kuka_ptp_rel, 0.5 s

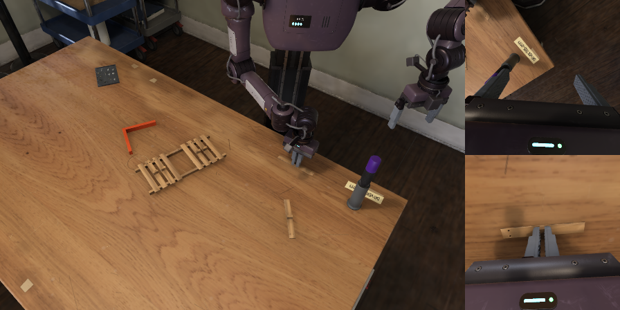R joints -5 -1 -28 97 -49 -95 -69, 331 1 19, 0 -1 -100, -56 -83 1, 7. L joints -29 130 26 124 -61 22 163, 400 283 293, 0 -1 -100, -24 97 -1, 110. Torso joints 785. Base. Camera 1144 -218 964, -66 -1 -75, -2 100 1

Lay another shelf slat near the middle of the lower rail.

R: PTP_REL {A1 -3.32, A2 6.19, A3 0.17, A4 13.93, A5 -0.40, A6 3.15, A7 4.60}
R: GRIP(0.0)
L: PTP_REL {A1 -0.07, A2 0.14, A3 0.15, A4 0.04, A5 0.01, A6 0.04, A7 0.19}
